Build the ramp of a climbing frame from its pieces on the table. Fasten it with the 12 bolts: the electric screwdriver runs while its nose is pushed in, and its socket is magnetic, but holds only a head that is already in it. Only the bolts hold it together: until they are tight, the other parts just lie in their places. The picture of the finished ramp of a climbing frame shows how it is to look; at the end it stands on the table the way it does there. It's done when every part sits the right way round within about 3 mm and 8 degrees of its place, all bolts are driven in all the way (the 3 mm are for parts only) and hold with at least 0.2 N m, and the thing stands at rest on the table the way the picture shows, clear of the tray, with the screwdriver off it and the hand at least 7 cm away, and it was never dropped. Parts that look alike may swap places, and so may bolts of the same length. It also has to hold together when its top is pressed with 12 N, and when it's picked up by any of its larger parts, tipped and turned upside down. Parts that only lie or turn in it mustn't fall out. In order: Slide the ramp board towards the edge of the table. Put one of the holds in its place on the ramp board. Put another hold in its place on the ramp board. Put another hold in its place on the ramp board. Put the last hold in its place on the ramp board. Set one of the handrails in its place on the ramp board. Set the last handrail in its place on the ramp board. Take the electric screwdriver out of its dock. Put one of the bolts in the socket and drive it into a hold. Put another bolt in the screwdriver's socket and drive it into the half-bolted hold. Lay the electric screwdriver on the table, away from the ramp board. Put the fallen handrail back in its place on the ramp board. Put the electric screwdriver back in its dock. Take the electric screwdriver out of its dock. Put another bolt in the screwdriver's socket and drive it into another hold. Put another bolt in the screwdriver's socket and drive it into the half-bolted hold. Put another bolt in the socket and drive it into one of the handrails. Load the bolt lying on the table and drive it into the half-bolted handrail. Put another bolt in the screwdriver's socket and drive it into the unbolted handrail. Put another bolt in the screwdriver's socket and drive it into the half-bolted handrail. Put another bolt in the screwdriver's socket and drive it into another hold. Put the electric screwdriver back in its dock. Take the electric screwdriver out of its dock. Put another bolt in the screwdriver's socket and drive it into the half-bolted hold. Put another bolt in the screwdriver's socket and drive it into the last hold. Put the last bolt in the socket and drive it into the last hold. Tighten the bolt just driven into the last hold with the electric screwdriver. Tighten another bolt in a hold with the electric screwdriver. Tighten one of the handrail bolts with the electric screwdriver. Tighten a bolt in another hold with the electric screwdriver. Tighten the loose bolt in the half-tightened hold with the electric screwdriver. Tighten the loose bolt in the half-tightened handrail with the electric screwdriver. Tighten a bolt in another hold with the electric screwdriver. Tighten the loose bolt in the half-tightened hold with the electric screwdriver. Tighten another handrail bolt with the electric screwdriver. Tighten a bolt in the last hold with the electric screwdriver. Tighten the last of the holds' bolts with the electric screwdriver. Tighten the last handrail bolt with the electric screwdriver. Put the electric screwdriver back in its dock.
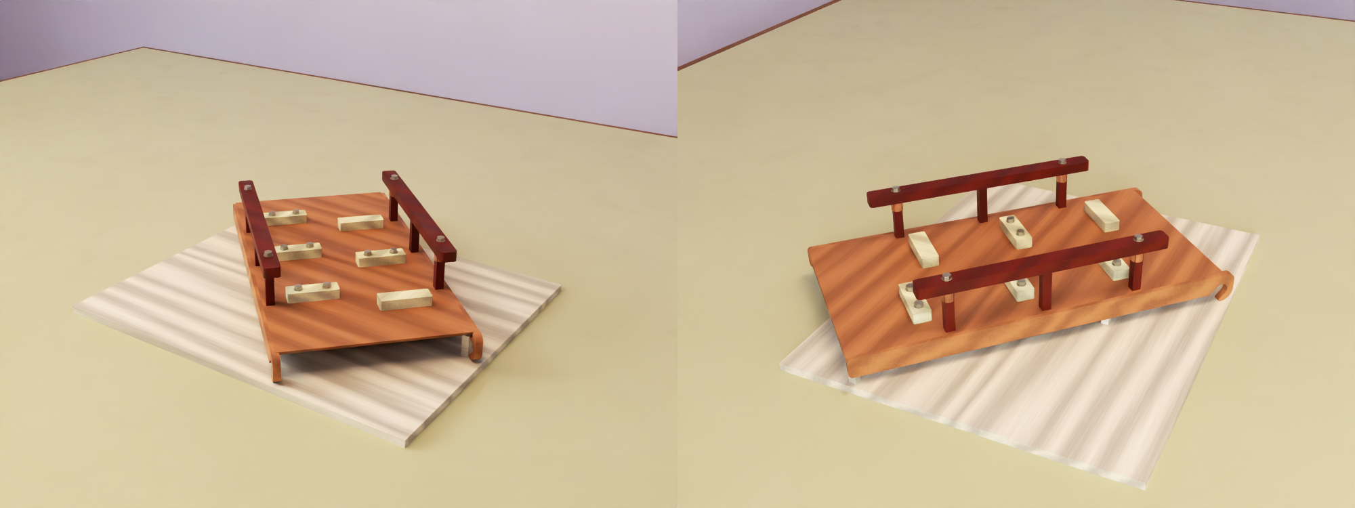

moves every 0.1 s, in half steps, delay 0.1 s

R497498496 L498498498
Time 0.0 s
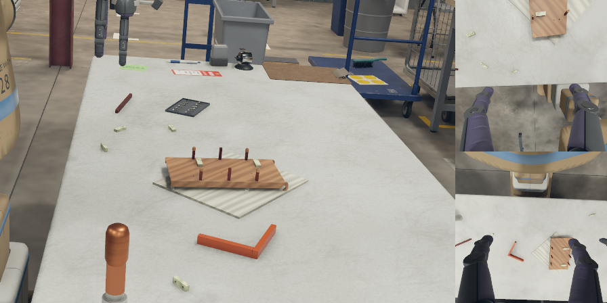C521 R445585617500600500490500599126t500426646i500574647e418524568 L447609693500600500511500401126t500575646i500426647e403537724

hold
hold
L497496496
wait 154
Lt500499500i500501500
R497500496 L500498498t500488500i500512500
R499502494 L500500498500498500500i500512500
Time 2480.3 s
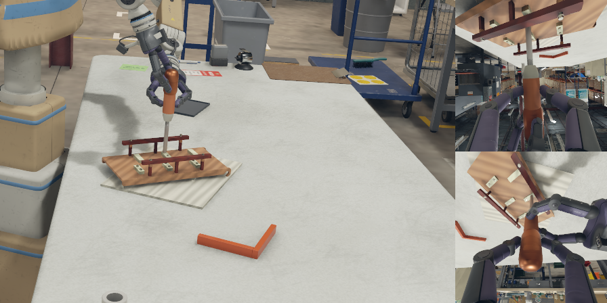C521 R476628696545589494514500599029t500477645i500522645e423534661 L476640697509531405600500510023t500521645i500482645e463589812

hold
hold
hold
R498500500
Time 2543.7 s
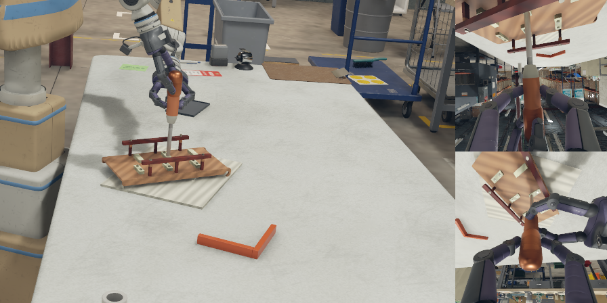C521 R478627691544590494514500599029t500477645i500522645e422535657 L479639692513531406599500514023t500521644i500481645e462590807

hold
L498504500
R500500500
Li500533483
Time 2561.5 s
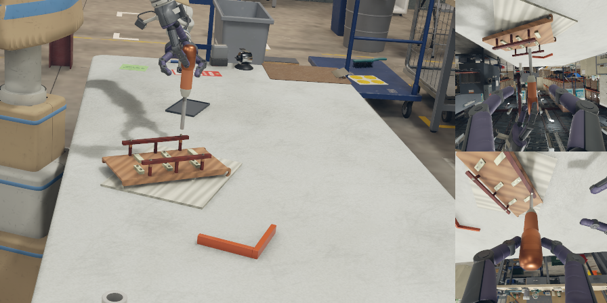C521 R485613706545589495514499599029t500477645i500522645e423529671 L482631738511531406599500511059t500539646i500462646e460576848

R489502451530500496500
R490504449532500496500e470524396
R489508451532500496500i500468486
R490508457528500497500
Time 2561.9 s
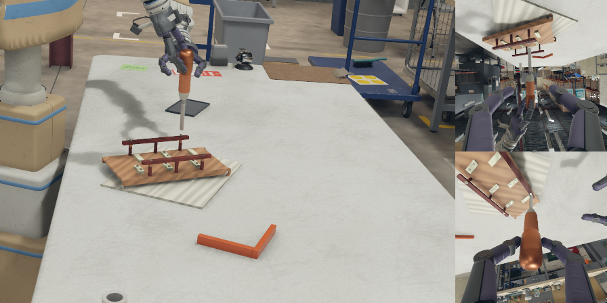C521 R484615698547588512514480597029t500477645i500522645e418532651 L482631738511531406599500511059t500539646i500462646e460576848

R492506469520500498500
R497502484510500498500i500468485
R497498496504500499500
hold
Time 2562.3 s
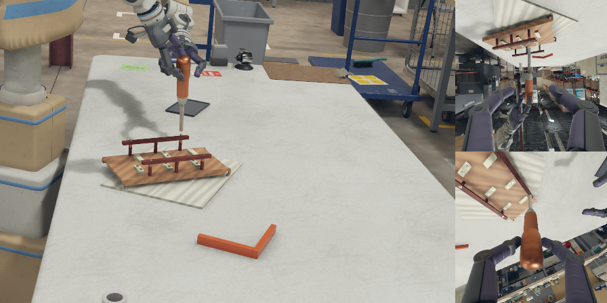C521 R483617692548584524513466593029t500477645i500523646e413537639 L482631738511531406599500511059t500539646i500462646e460576848

hold
hold
R498496498
hold
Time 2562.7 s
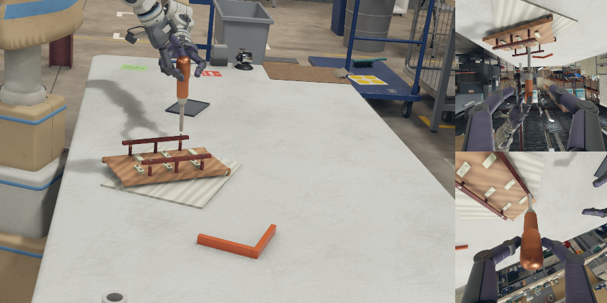C521 R483617692548584525513465593029t500477645i500523646e413537638 L482631738511531406599500511059t500539646i500462646e460576848

hold
hold
hold
hold
hold
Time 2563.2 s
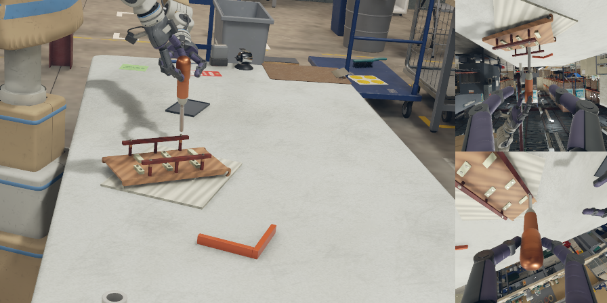C521 R483617692548584525513465593029t500477645i500523646e413537638 L482631738511531406599500511059t500539646i500462646e460576848

hold
Ri500467485
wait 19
R496498499
R496502499502500500500
R496506499i500467484
R496508499502500500500
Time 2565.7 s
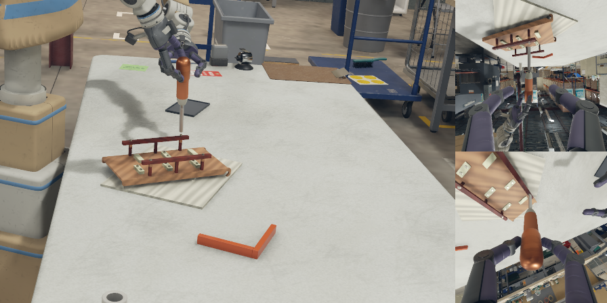C521 R483617692548584525513465593029t500477645i500523646e413538638 L482631738511531406599500511059t500539646i500462646e460576848

R496508501
R498504500
R498500500
hold
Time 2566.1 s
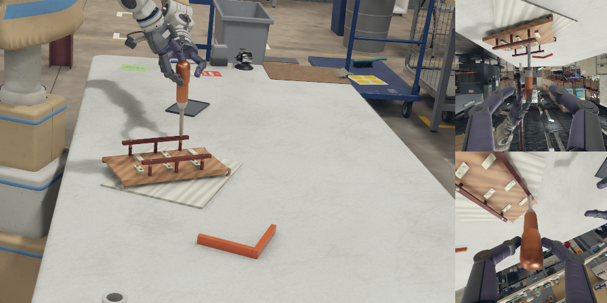C521 R483620692548584525513464592029t500477645i500523646e413540637 L482631738511531406599500511059t500539646i500462646e460576848

R498494511494500499500
R501490526484500501500
R504486540476500503500
R503488546472500503500t500522491
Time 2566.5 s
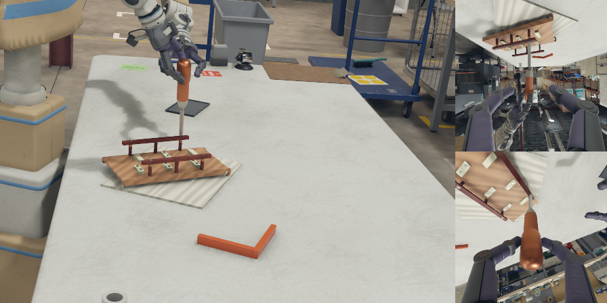C521 R483619695548586520513471595029t500477645i500523646e415538642 L482631738511531406599500511059t500539646i500462646e460576848

R501488549470500504500e537470607
R501490549471500506500
R502494540476500504500
R501496528482500501500
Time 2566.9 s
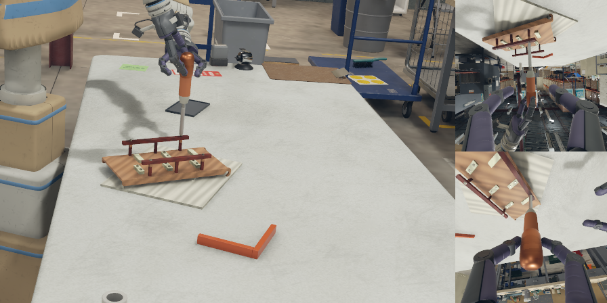C521 R484617703545589504514489598029t500477645i500523646e422532661 L482631738511531406599500511059t500539646i500462646e460576848

R499500515490500500500
R497502505
R496504499
R498506498500500500500
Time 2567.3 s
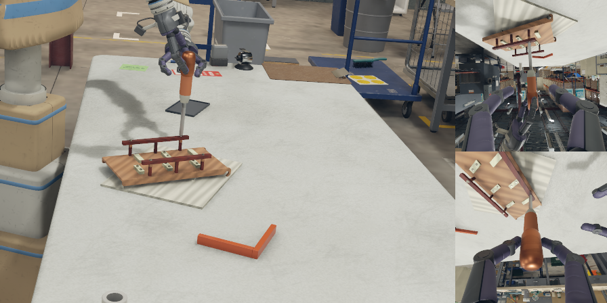C521 R485618707544590496514497599029t500477645i500523646e424531671 L482631738511531406599500511059t500539646i500462646e460576848

R498506498
R498506498
R496504499500500500500
hold
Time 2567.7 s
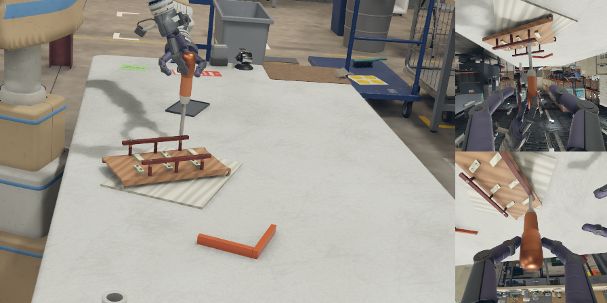C521 R485618707545589496514498599029t500477645i500522646e425532671 L482631738511531406599500511059t500539646i500462646e460576848

R496498499
R496494499
R496494499
hold
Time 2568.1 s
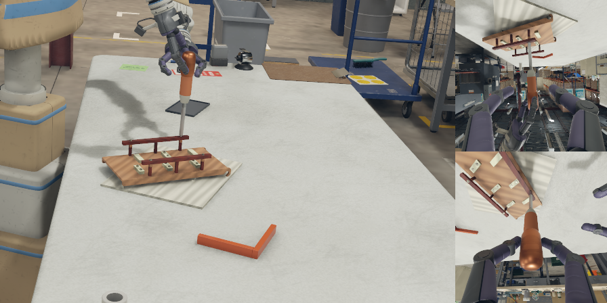C521 R485618707545589496514498599029t500477645i500522646e425532671 L482631738511531406599500511059t500539646i500462646e460576848

hold
hold
hold
hold
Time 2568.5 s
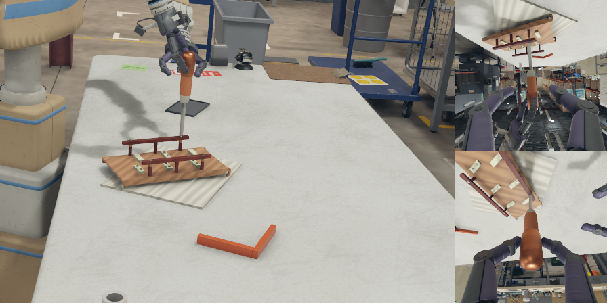C521 R485618707544590496514498599029t500477645i500522646e425532671 L482631738511531406599500511059t500539646i500462646e460576848

hold
hold
hold
hold
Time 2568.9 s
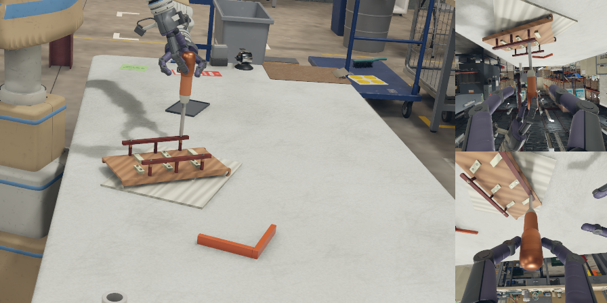C521 R485618707544590496514498599029t500477645i500522646e425532671 L482631738511531406599500511059t500539646i500462646e460576848

hold
hold
hold
hold
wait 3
